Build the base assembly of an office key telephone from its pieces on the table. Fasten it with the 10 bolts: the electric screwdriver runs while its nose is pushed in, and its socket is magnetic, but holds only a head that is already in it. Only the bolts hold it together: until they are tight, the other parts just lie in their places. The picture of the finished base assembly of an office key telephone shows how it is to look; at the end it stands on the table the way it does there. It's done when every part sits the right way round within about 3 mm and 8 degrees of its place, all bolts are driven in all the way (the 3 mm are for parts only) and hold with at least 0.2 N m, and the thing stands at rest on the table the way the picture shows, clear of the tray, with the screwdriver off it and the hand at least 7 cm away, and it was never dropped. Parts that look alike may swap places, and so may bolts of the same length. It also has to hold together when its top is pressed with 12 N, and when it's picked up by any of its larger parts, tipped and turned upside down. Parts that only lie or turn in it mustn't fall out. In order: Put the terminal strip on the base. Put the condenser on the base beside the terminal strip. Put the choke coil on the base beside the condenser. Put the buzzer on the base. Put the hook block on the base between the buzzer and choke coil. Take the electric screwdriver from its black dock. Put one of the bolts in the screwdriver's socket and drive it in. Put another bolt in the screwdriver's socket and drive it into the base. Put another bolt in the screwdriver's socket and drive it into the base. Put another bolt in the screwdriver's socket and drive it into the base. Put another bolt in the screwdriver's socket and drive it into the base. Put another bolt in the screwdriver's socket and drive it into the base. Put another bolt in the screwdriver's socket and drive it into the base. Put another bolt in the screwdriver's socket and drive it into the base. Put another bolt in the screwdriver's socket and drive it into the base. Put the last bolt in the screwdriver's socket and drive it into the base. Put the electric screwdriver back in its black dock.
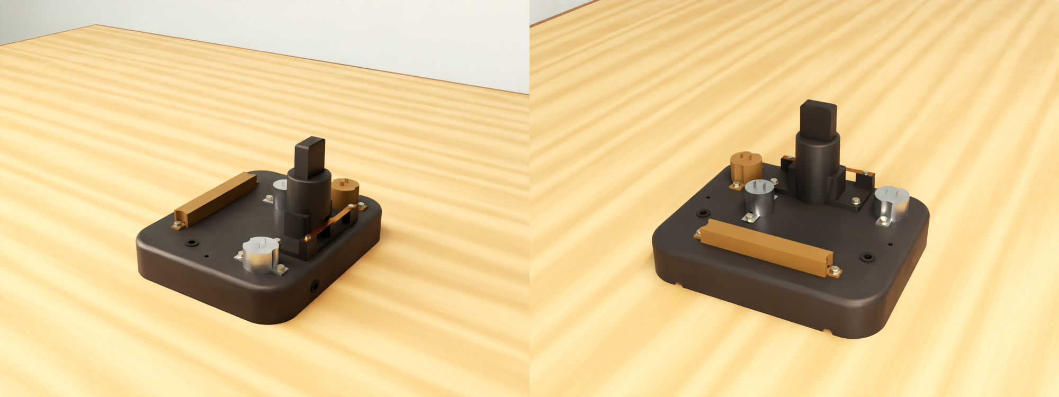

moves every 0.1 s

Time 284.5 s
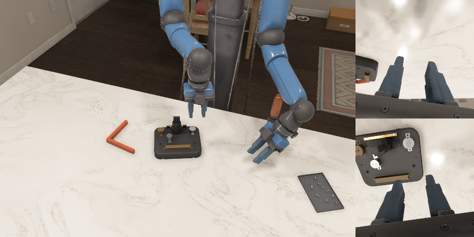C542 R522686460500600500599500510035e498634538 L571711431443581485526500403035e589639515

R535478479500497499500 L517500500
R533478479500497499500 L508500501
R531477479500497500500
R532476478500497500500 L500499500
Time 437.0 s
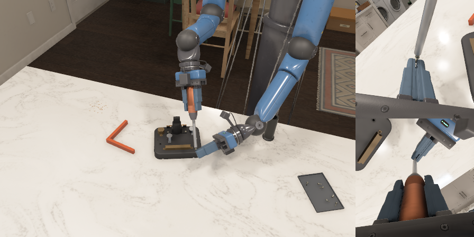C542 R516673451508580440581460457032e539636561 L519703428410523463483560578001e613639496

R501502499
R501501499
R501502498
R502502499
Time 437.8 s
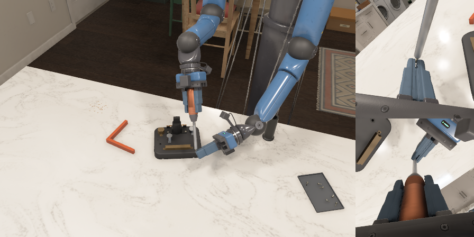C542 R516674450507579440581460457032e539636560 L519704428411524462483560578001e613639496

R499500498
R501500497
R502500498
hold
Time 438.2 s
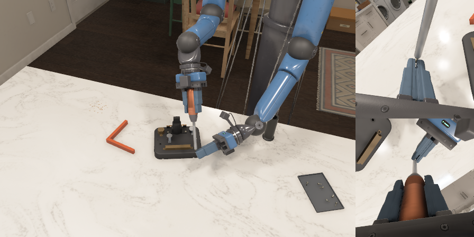C542 R516674450507580441581461457032e539636559 L519703428411524462483560578001e613639496

R501500501
hold
R501501500
hold
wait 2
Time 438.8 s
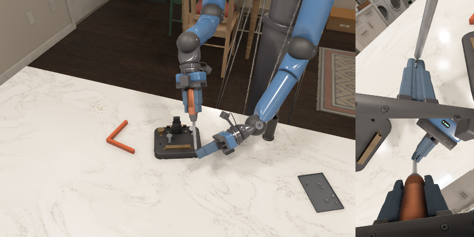C542 R516674450507580440581461457032e539636560 L519703428411524462483560578001e613639496

hold
hold
R501500500499497502500
R501501500498490507500
R501501500498485511500
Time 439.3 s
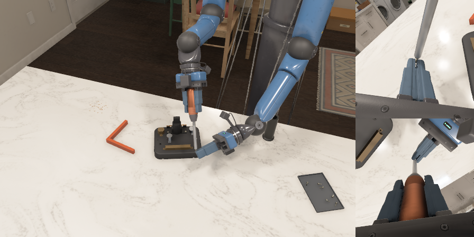C542 R516674450507580440586465463032e539636560 L519703428411524462483560578001e613639496

R501501500498483512500
R501500500498483512500
R501500500498483512500
R501501500498483512500
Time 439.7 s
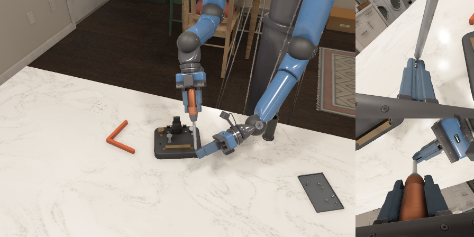C542 R516674450507580440597481487032e539636560 L519703428411524462483560578001e613639496

R500501500498483512500
R500501500498483512500
R500500500498483512500
R500500500499483512500
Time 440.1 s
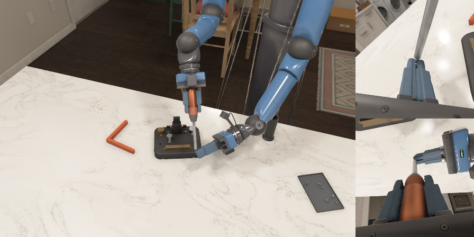C542 R516674450507580440599500512032e539636560 L519703428410524462483560578001e613639496

R501500500499484512500
R501500500498484512500
R501500501498483512500
R500499500498483512500
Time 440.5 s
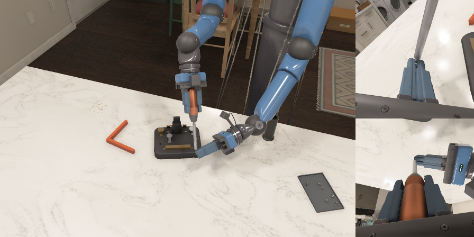C542 R516674450507580440593516533032e539636560 L519703428410524463483560578001e613639496

R501500500499483512500
R501500500499487510500
R501500500
R500500499500498501500
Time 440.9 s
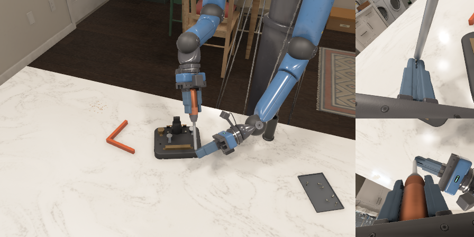C542 R516674450507580440580531551032e539636560 L519703428410524463483560578001e613639496

hold
hold
hold
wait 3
L500499501500500501514
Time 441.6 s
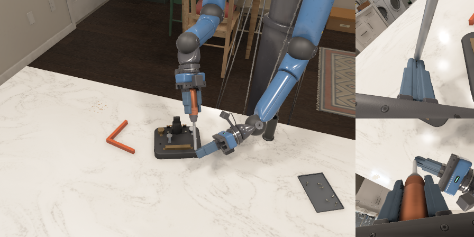C542 R516674450507580440580531551032e539636560 L519703428410524463483560578001e613639496

L500499501500500501509
hold
hold
hold
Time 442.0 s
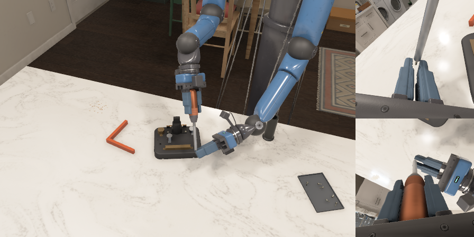C542 R516675450507580440580531552032e538636560 L519703428410523463483560578010e613639496

hold
L501500500
hold
hold
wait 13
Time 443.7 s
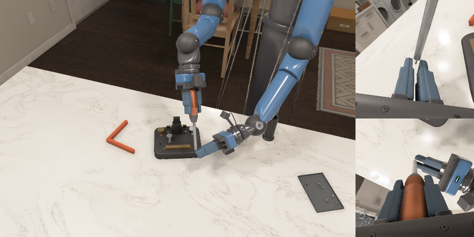C542 R516675450507580440580531551032e538636560 L519703428410523463483560578010e613639496

hold
hold
hold
hold
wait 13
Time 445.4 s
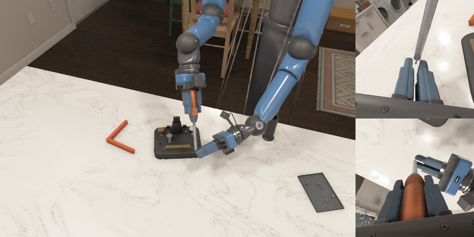C542 R516675450507580440580531551032e538636560 L519703428410523463483560578010e613639496

hold
hold
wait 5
R500498501 L501501500
R500496502 L502502499
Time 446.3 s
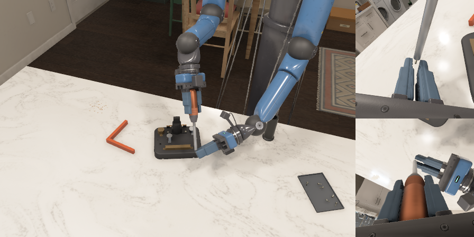C542 R516674450507580440580531551032e538636560 L519703428410523463483560578010e613639496

R498495505501500500500 L507504496500500498500
R495494508504500500500 L514507492501500495500
R490497509509500501500 L524507491502500491500
R485501508513500502500 L533506490503500488500
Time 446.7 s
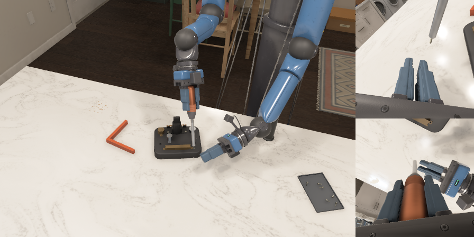C542 R513673453507584446580528554032e538635558 L525706425412530463487560579010e615639497

R481504507517500502500 L539506489503500486500
R478506508520500503500 L542506488503500485500
R474507508522500503500 L544506487503500483500
R473509508523500503500 L547506484504500481500
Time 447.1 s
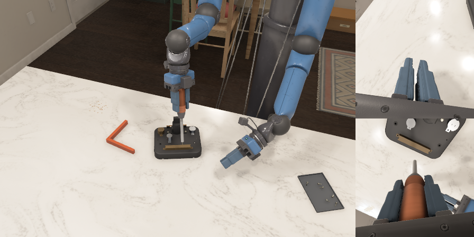C542 R505676456504595469579516559032e532630545 L541708421420548465499558581010e619639503

R474510508522500503500 L551507483505501480500
R481510506516500503500 L553508483505501480500
R488510504510500502500 L553508485505501480500
R495509502505500501500 L552507487505501480500
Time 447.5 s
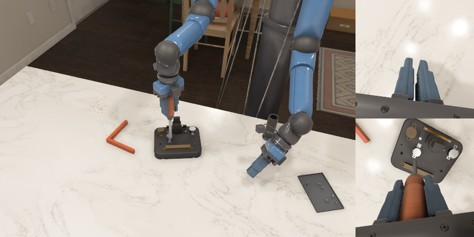C542 R495681459501600498579500562032e526623534 L566712412440574470518549586010e618639502

R499506501 L552506488505501479500
R501503500 L552507487505502479500
L552507486505502480500
L552507487506502480500
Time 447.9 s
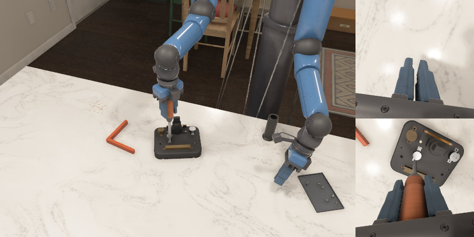C542 R495684459500600500579500562032e526622533 L586715407461589476530537588010e617639496

L553505488506502480500
L553503487506502480500
L551502486506502480500
L548503486506503481500
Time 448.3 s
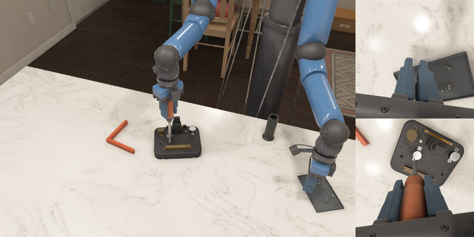C542 R495684459500600499579500562032e526622533 L613717401492599486541516590010e618638486

L545505486506503482500
L536508489505502486500
L525510493503501491500
L513510497502501495500
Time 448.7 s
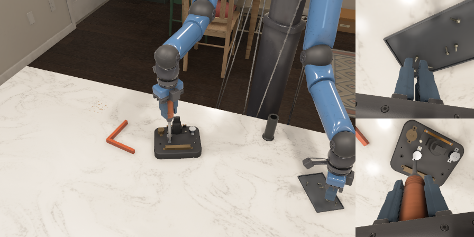C542 R495684459500600499579500562032e526622533 L629720396512599492545501589010e619635476

L504508500
L500504500
hold
hold
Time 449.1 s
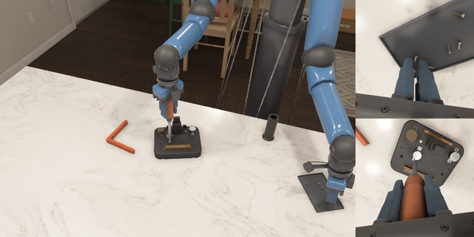C542 R495684459500600499579500562032e526622533 L630723396514599493546500589010e619635474

hold
hold
hold
L500500501
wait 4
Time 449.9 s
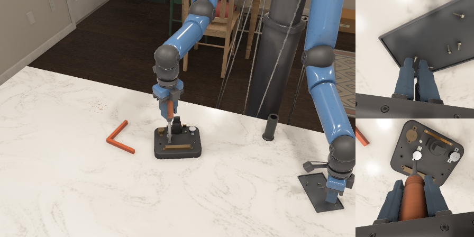C542 R495683459500600499579500562032e526622533 L630723396514599493546500589010e619635474

hold
hold
hold
hold
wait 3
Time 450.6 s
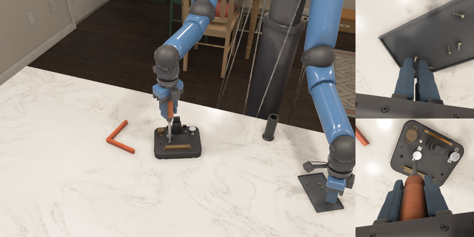C542 R495684459500600499579500562032e526622533 L630723396514599493546500589010e619635474

hold
hold
hold
hold
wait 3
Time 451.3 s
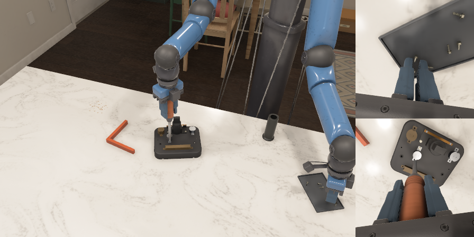C542 R495684459500600499579500562032e526622533 L630723396514599493546500589010e619635474

hold
hold
hold
hold
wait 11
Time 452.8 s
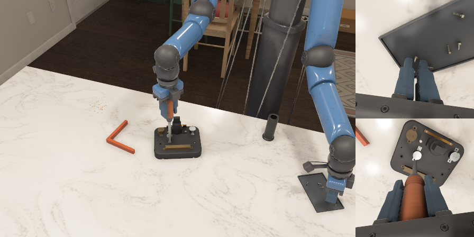C542 R495684459500600499579500562032e526622533 L630723396514599493546500589010e619635474

R499500500 L501501500
R499501501 L501503499
R499502501 L501505499
R500502500 L501506499
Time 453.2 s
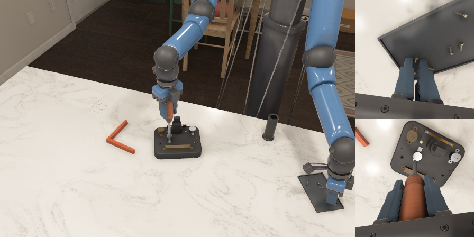C542 R494685459500600500579500562032e526622533 L630725396514599493546500589010e619635473

R501502500 L501506500
R501501500 L501505500
R501501501 L501504500
R502500501 L501502500500500500497
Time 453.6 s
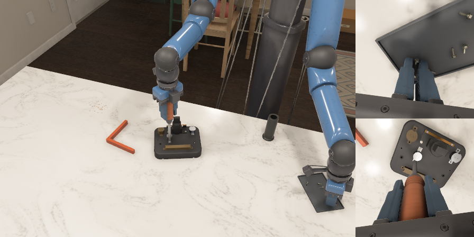C542 R494686459500600499579500562032e526622533 L630727395514599493546500589010e619634471

R501499501 L501501501
R500499502
R499499502 L498501502
R498499501 L495501503
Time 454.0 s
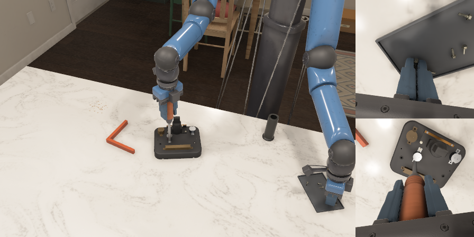C542 R494686459500600499579501562032e526622533 L630727395514599493546500589006e619634471

R498499499501500500500 L494501504
R500498498 L494501504500500500503
R501498498
R502499499
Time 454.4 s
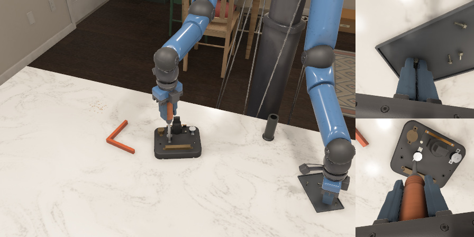C542 R494686459500600500579500562032e525622532 L628727397514599493546500589009e618635473

L500500500
R501500501 L501499499
L502498499
R500499501 L503497498
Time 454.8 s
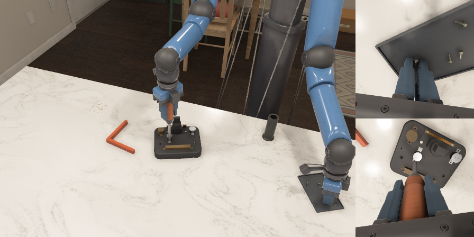C542 R494686459500600500579500562032e526622533 L628726396514599493546500589009e618635473

L504498498
L503500499
L501501500
L500502500
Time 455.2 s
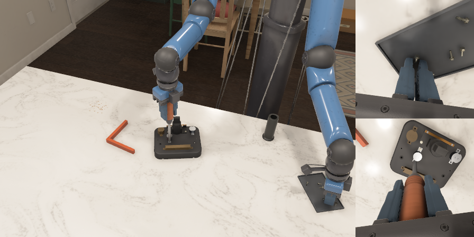C542 R494686459500600499579500562032e526622533 L629726396514599493546500589009e619634472

hold
L500501500
hold
hold
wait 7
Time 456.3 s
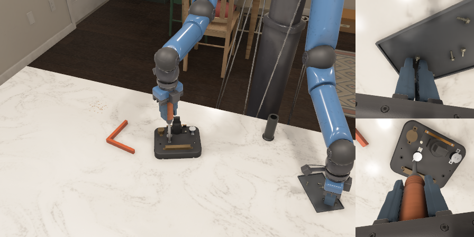C542 R494686459500600499579500562032e526622533 L629727396514599493546500589009e619634472

hold
hold
hold
hold
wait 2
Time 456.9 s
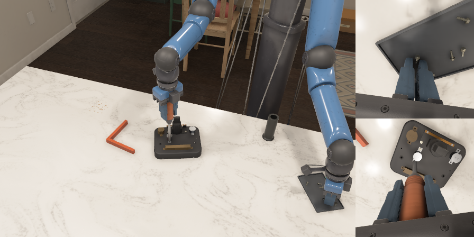C542 R494686459500600499579500562032e526622533 L629727396514599493546500589009e619634472

hold
hold
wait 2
L500501500500500500491
R500500500
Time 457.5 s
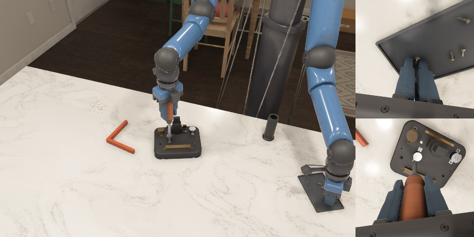C542 R494686459500600499579500562032e526622533 L629727396514599493546500589009e619634472

R500503500
R500504500
R500504501
R501504501
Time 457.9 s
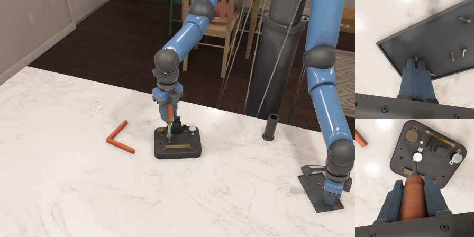C542 R494687459500600499579500562032e525622532 L629727396514599493546500589001e619634472

R501504501
R501504501
hold
R500504500
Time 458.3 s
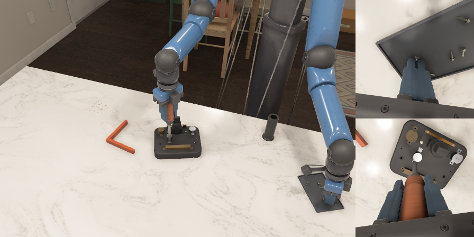C542 R494687459500600499579500562032e526622532 L629727396514599493546500589001e619634472

hold
L500500501
R501504501 L500497501
L496494503500501501500
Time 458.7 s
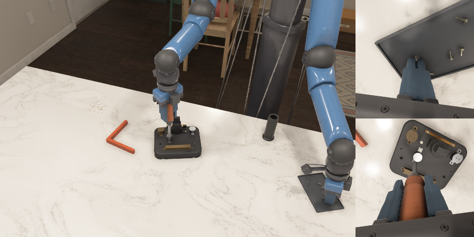C542 R494687459500600500579500562032e525621532 L629726396514599493546500589001e619634472

R501505501 L489491507501502503500
L479491512502502505500
R500504501 L469493516502503508500
L462495519503505511500
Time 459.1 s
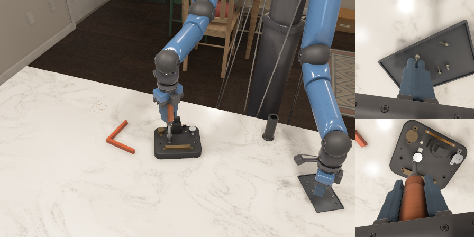C542 R494688459500600500579500562032e525621532 L619722402504600495550502587001e618636479

L457495523503505513500
L454495524503505513500
L453495524503506513500
L454496524503506514500
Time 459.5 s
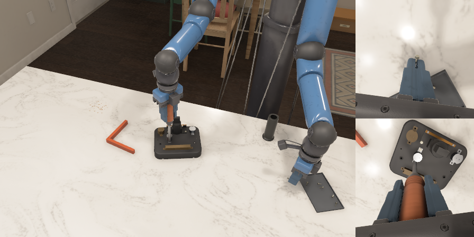C542 R494688459500600500579500562032e525621532 L599720413485599500556508583001e616638487

L454498526502505514500
L453498527502505514500
R501504501 L453498526502505514500
L454497524501505514500
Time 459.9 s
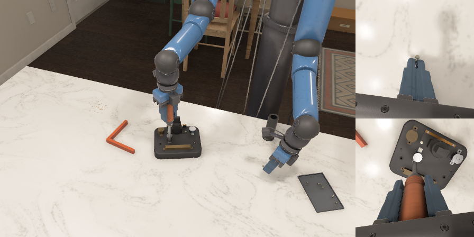C542 R494688459500600500579500562032e525621532 L581719423468595504559516579001e616639495

L454496525501505514500
R500504501 L453495525501505515500
L454495526501505515500
R500504501 L454495525500505514500
